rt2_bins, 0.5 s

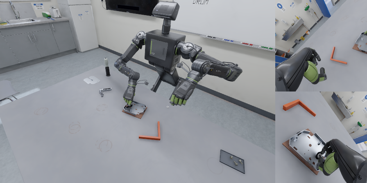R 481 49 27, 3 -6 -100, 90 43 0, 3, tips 18 33 106, 18 59 108, 6 45 63, -10 43 56, -22 42 51. L 460 381 239, -1 0 -100, -99 15 1, 14, tips 17 -26 107, 17 -68 107, 6 -44 74, -10 -40 66, -21 -39 59. Base. Camera 978 539 714, -59 -50 -63, -66 75 2

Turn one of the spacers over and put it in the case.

0 127 128 126 128 128 128 255 128 128 128 128 128 128 128 128 128 128 128 128 128 128 128 128 128 128 128 128 128 217 128 128 128 128 128 128 128 128 128 128 128 128 128 128 128 128 128 128
